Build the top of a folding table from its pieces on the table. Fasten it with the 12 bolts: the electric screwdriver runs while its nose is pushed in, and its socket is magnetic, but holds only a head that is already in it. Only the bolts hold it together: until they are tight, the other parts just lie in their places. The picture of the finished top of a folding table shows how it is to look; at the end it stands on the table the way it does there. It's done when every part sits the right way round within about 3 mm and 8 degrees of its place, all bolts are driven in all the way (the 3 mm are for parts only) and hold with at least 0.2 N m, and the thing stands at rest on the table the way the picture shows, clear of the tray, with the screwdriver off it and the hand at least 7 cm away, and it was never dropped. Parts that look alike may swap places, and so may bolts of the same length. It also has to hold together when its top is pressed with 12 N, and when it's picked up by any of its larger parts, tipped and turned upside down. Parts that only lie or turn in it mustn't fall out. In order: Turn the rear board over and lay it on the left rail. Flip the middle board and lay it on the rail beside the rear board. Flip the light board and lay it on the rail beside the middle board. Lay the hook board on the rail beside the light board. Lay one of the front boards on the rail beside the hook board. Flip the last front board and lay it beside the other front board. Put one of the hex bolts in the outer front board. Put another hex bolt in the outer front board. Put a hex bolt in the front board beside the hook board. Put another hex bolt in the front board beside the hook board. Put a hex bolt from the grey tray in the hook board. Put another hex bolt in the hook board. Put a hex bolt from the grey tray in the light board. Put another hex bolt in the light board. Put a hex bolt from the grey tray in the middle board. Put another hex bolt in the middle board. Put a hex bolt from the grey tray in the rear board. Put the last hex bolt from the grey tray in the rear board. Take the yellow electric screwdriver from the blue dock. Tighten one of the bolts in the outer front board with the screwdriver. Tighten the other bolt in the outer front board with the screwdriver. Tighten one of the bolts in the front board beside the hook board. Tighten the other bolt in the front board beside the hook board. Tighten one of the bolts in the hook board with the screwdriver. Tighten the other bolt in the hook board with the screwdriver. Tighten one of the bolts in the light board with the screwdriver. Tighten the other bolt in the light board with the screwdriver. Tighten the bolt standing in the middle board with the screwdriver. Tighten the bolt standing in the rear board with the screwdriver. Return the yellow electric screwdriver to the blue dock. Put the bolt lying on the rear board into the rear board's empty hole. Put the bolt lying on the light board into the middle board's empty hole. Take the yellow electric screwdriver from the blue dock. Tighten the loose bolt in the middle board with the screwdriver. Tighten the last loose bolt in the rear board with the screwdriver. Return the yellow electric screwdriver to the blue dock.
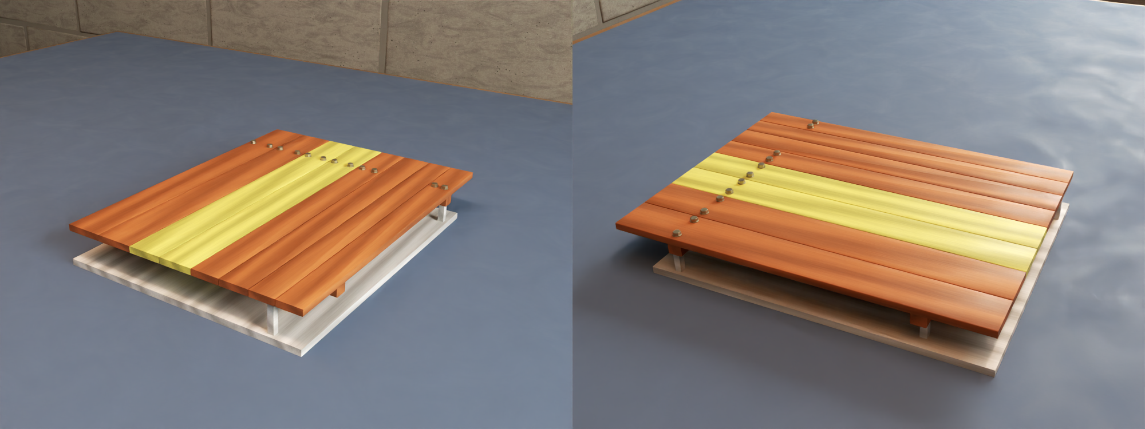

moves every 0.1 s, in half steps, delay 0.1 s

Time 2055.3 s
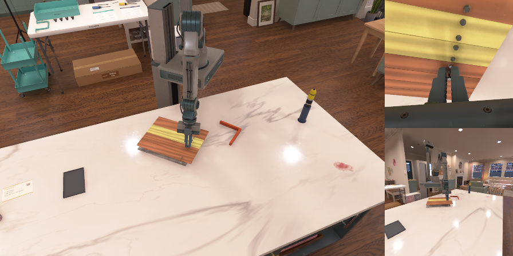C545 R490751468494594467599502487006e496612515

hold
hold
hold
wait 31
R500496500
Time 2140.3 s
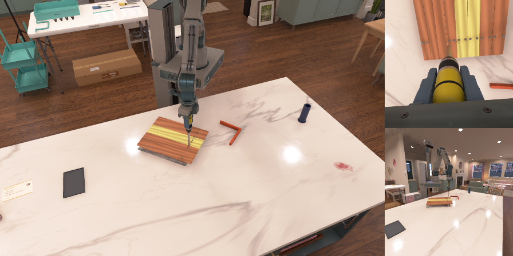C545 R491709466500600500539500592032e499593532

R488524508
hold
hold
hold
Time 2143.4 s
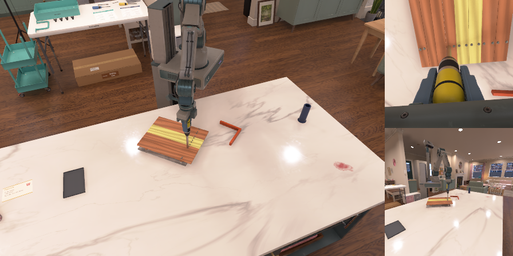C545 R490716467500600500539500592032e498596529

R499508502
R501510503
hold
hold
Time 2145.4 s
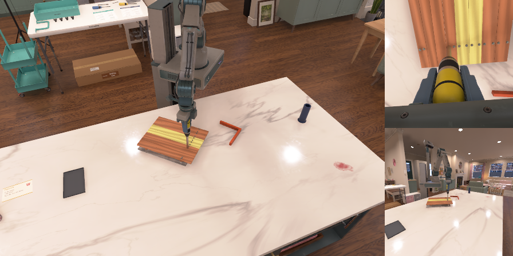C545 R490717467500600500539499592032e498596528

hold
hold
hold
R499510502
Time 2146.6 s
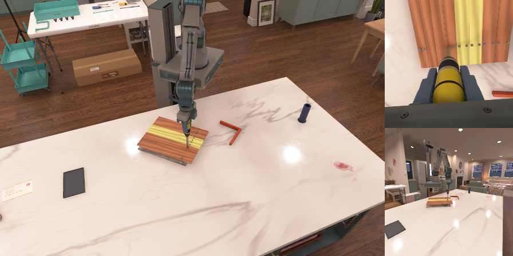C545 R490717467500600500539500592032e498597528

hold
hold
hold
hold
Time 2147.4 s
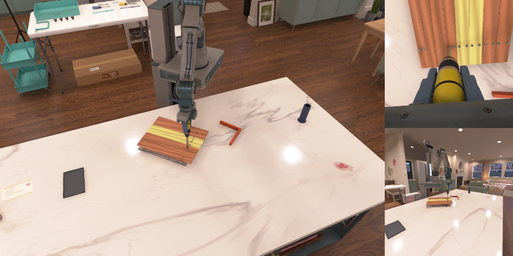C545 R490718467500600500539500592032e498597528

hold
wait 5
Re476504496
hold
hold
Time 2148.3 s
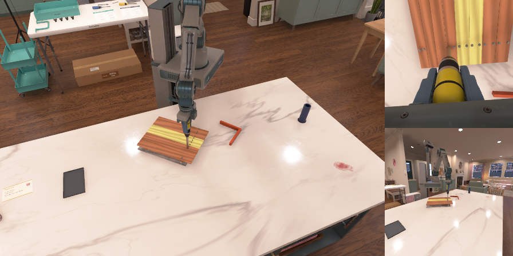C545 R490718467500600500539500592032e496597528

hold
hold
hold
hold
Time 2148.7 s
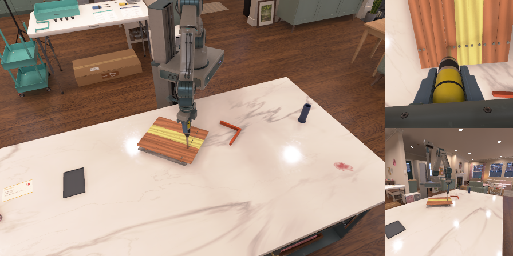C545 R490718467500600500539500592032e495597528

hold
R500504504
R500496511497500501500
R502496516495500502500
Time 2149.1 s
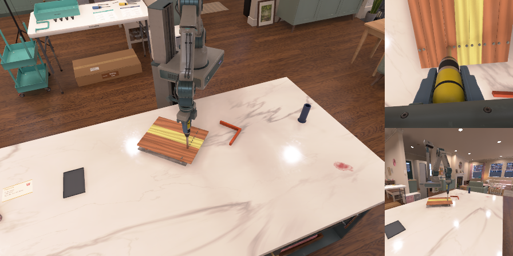C545 R490717467500600500539500592032e495596528

R502498520492500503500
R502500520492500503500
R502502520492500503500
R504502521492500503500
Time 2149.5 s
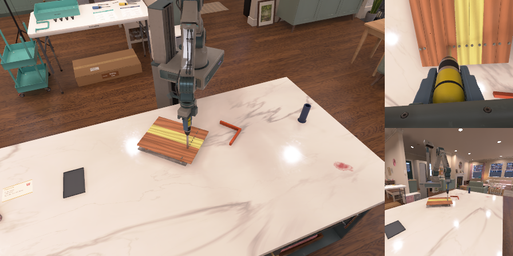C545 R490717470499600492539508592032e496593533

R504502521494502504500
R505504519494502504500
R504504521492500503500
R506506522492500503500
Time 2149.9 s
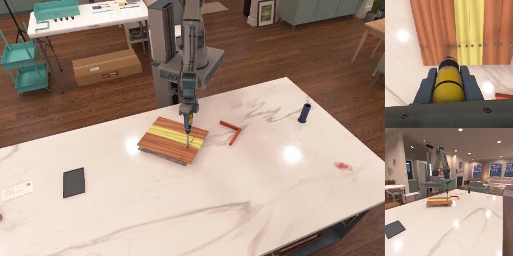C545 R491717473496598483539517590032e498589536

R504506521492500503500
R505508519492500503500
R503508519492500503500
R503508519492502503500
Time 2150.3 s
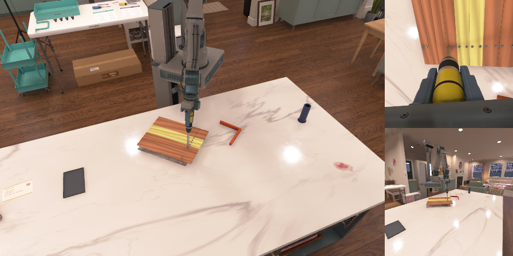C545 R492718477494596473538527588032e501587539

R503508519492502503500
R503510519492502503500
R502508516493500501500
R502506512495500502500
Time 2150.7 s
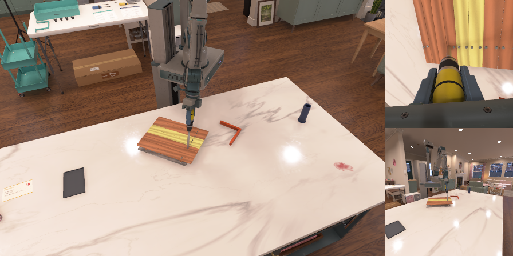C545 R493719480491593464538537585032e506586540

R502502505499502502500
R501498503501502503500
R499496502
R497496501
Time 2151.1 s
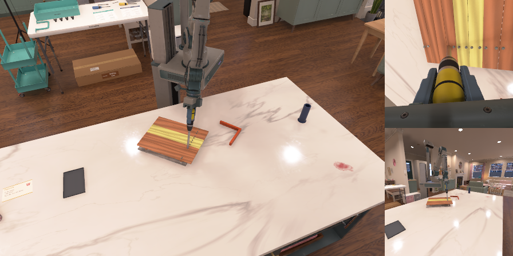C545 R493719481490591461538540583032e509586541

R498496499500500500500
hold
hold
hold
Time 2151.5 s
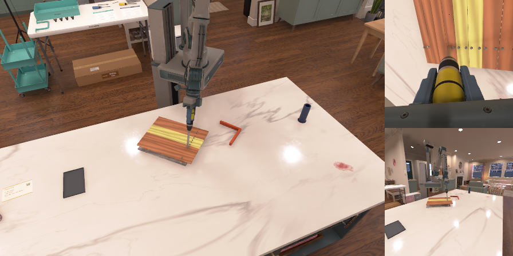C545 R493719481490592461538540584032e508586541

hold
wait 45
R500496500
R500492500
R500484500
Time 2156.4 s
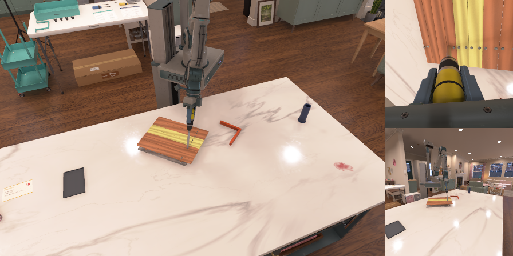C545 R493719481490592461538540584032e509586541

R500478500
R495474485504500500500
R488474465512500496500
R482476445519498495500
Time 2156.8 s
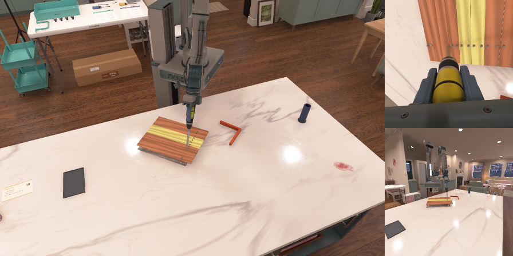C545 R492714479490593464538537584032e508584544

R478480437524498495500
R480482433525498493500
R482484432525500493500
R481488431524500495500
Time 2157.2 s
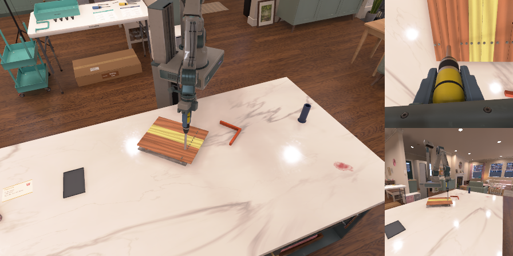C545 R488711466495598480539520590032e498588538

R480492429524500495500
R481492436522500494500
R483492447518500494500
R491492470510500497500
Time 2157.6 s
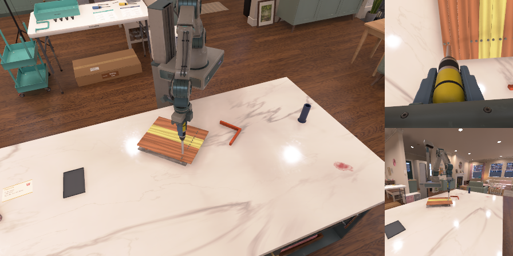C545 R484709452499600498539503592032e493598527

R496494488
hold
R499498502500500500500
hold
hold
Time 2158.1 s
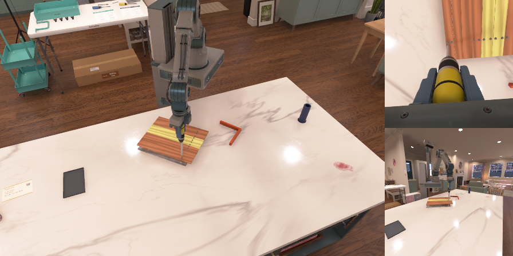C545 R483708450500600501539500592032e492602523

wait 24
R500500500
R496514500
R494528500
R492530499
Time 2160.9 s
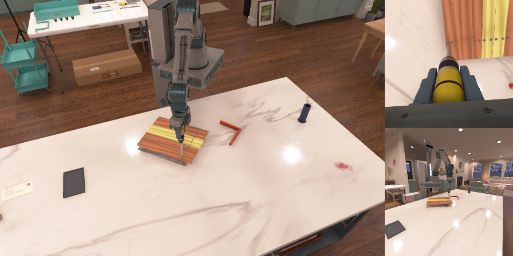C545 R483710450500600501539500592032e492603523

R496514500
R499502502
hold
hold
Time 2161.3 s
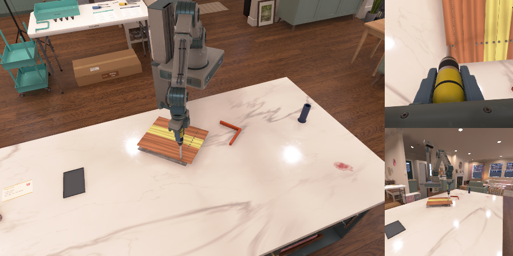C545 R482714450500600501539500592032e491605521

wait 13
R500502500
R500506500
R500510500
R500510500
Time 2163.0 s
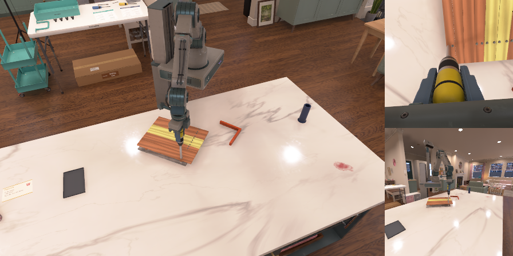C545 R482714449500600501539500592032e491605521

R499510502
R499512502
R500508500
hold
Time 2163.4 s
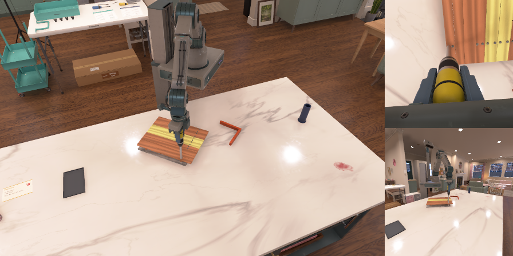C545 R482716450500600501539500592032e491606520

R499508502
hold
R499508502
hold
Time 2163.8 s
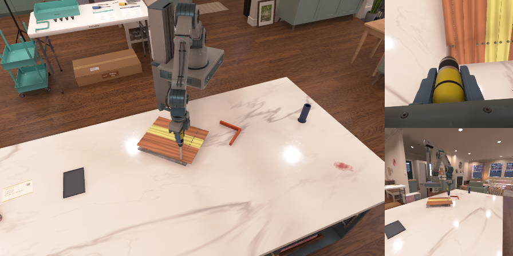C545 R482716449500600500539500592032e491606520

hold
R500508500
hold
hold
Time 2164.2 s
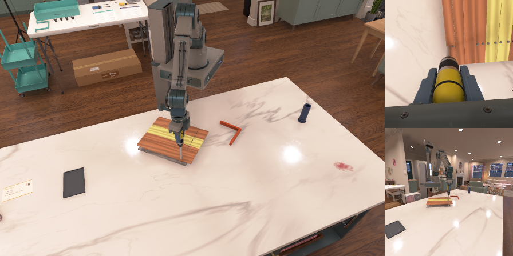C545 R482716449500600500539500592032e491606520

R499508502
hold
hold
R500508500
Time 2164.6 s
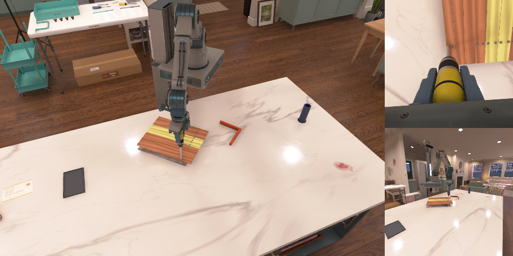C545 R482716449500600500539500592032e491606520

hold
R500510500
hold
hold
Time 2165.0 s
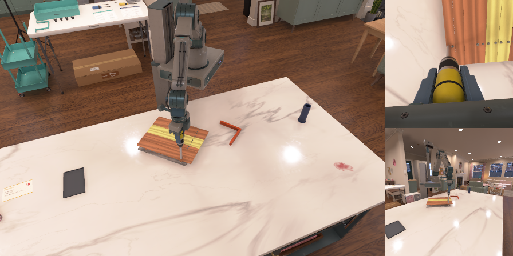C545 R482717449500600501539500592032e491607520

hold
hold
hold
R499510502
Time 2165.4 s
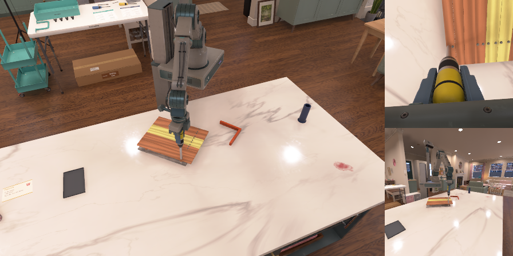C545 R482717449500600501539499592032e491607520

hold
hold
hold
hold
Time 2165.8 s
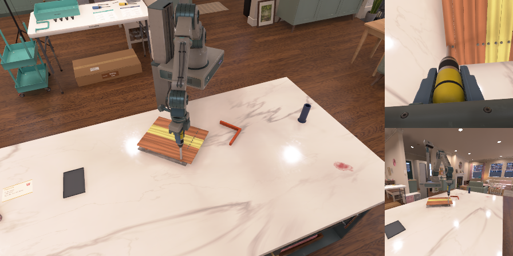C545 R482717449500600500539500592032e491607520

hold
R500510500
hold
hold
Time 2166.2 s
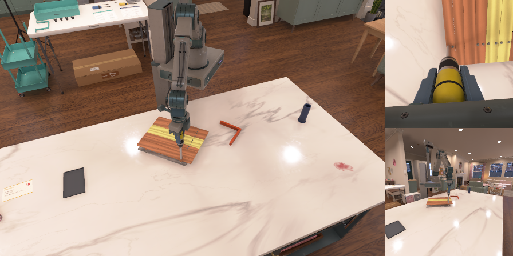C545 R482717449500600500539500592032e491607520

hold
hold
hold
R499510502
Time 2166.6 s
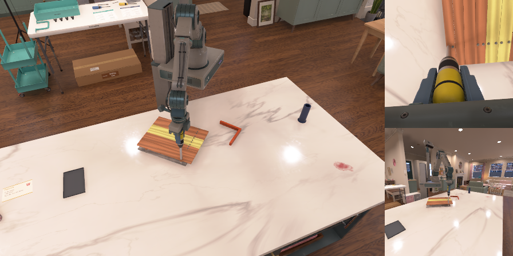C545 R482717449500600501539499592032e491607519

hold
hold
hold
hold
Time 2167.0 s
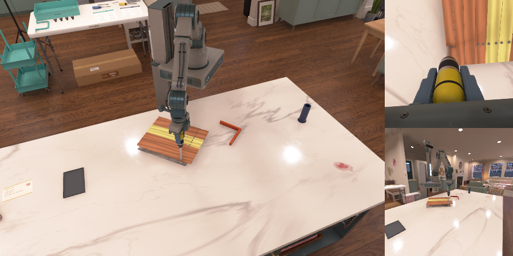C545 R482717449500600500539500592032e491607519

R500510500
hold
hold
hold
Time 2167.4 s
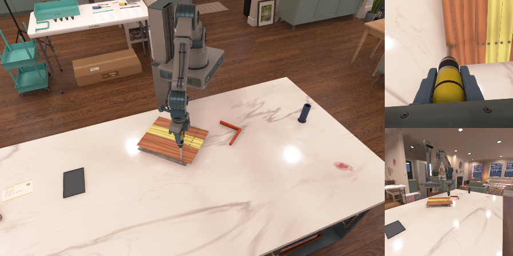C545 R482718449500600501539500592032e491607519

hold
R499510502
hold
hold
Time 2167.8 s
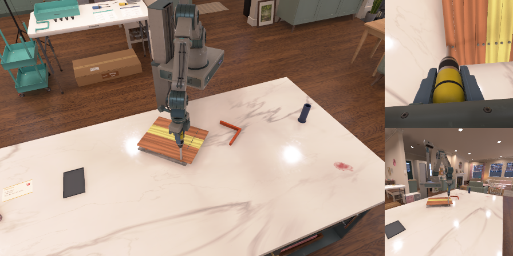C545 R482718449500600501539500592032e491607519

hold
hold
hold
hold
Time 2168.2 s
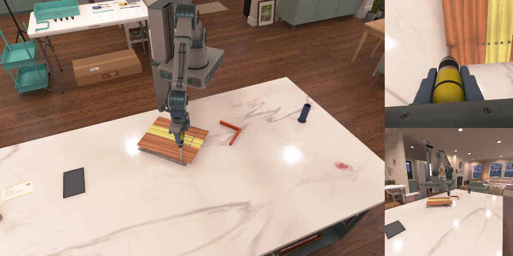C545 R482718449500600500539500592032e491607519

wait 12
R501508503
R501500507497500501500
R503494514495500502500
R504496517493500501500
R503500519492500503500
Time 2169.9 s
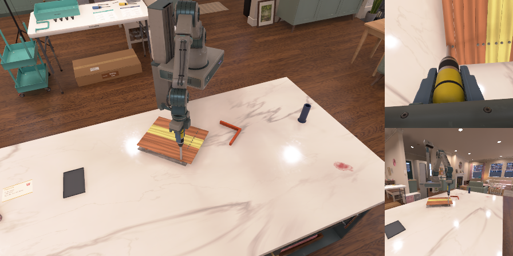C545 R482717451499600496539504592032e491605521

R503502519492500503500
R503502519492500503500
R503502519492500503500
R503504519492502503500
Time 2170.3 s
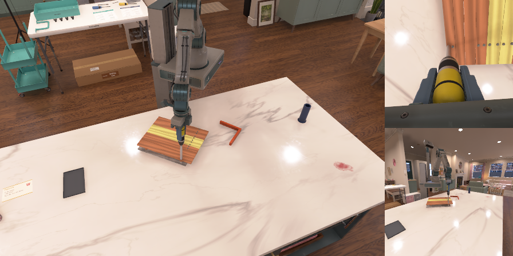C545 R483717454497599488539513591032e493600525

R502504520490502503500
R504506521490500503500
R505506519492500503500
R506508518492502503500
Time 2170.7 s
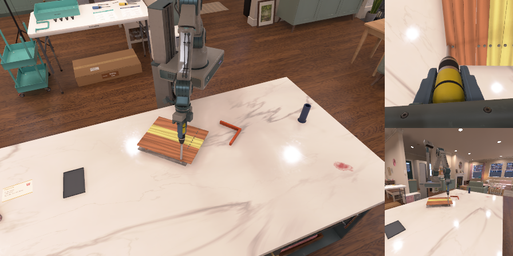C545 R484718458495597477538523589032e494596529

R504508517492502503500
R504508517492500503500
R504510517492500503500
R505510515492500503500
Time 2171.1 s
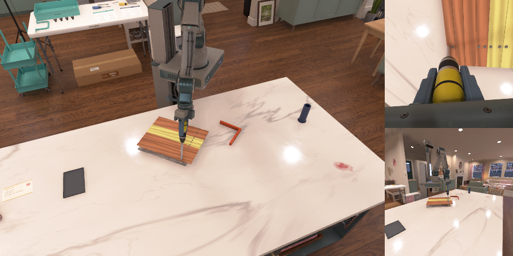C545 R485718461492595469538532587032e497593531

R504510517492502503500
R503508514493502501500
R501504509495502502500
R499500502
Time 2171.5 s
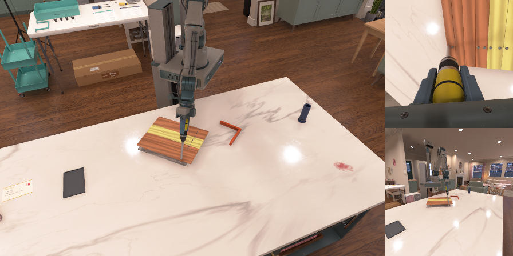C545 R486719464490591460538540583032e501592533

R498498499502500501500
R498496499
hold
hold
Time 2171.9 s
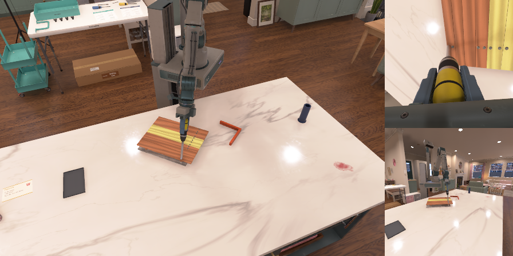C545 R486719464490591461538540583032e501592533

hold
hold
hold
hold
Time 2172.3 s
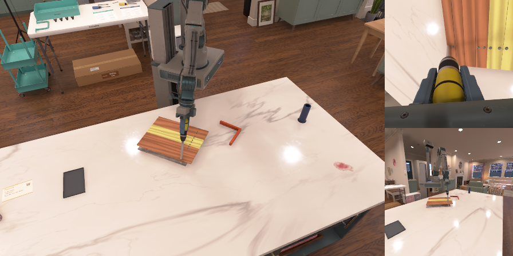C545 R486719464490592461538540583032e501592533

hold
hold
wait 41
R500496500
R500492500
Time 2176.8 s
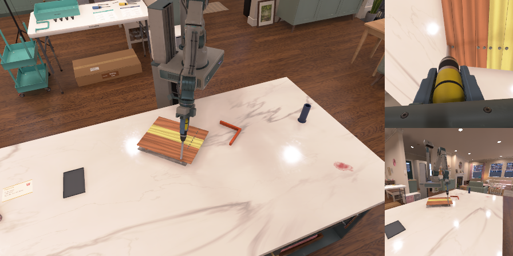C545 R486719464490592461538540583032e501592533

R500486500
R500478500
R497470497504500500500
R495464485514500497500
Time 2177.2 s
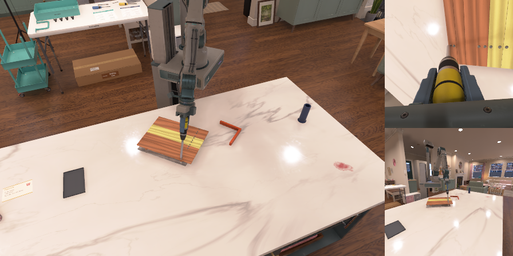C545 R486716464489592461538540584032e502590535

R494464474522500494500
R490464466526498494500
R490466466529498492500
R491470464529498492500
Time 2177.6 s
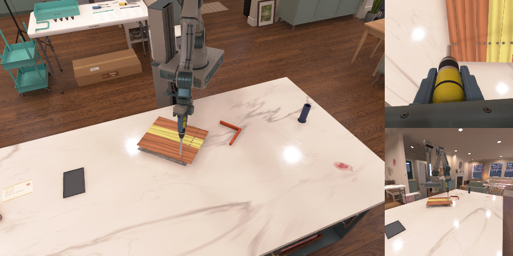C545 R484709458493597477539524589032e497590535

R492474462527500492500
R493478465526500494500
R495482470522500494500
R496488483512500496500
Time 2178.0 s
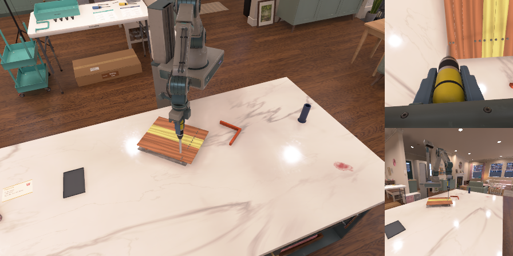C545 R482704451498600497539503592032e492598527

hold
hold
hold
hold
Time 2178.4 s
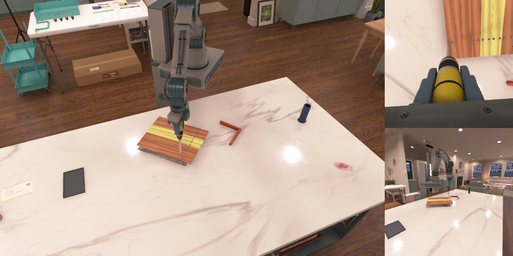C545 R482703449500600501539500592032e491601525

hold
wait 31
R502492501
R504476502
R513462505
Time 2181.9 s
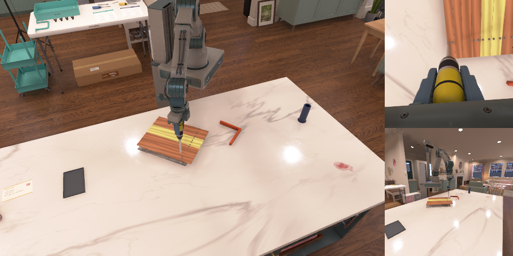C545 R482703449500600501539500592032e491600525

R536454517
R561460530
R581474540
R592490544
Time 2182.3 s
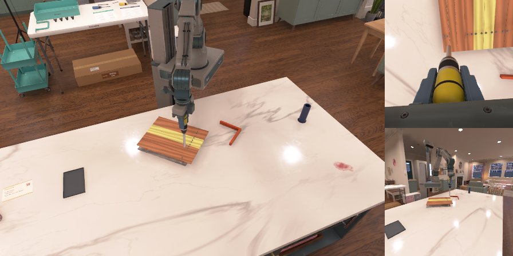C545 R489695452500600500539500592032e495595530

R598496545
R601496544
R599494547
R598494547
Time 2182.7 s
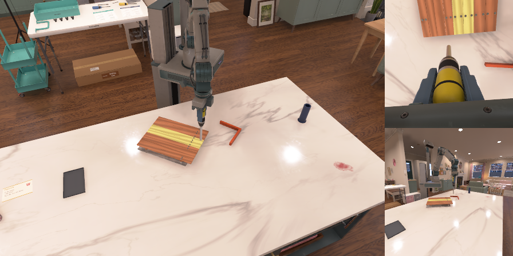C545 R509694461499600500539500592032e504589536

R598496547
R600496546
R603496544
R603494544
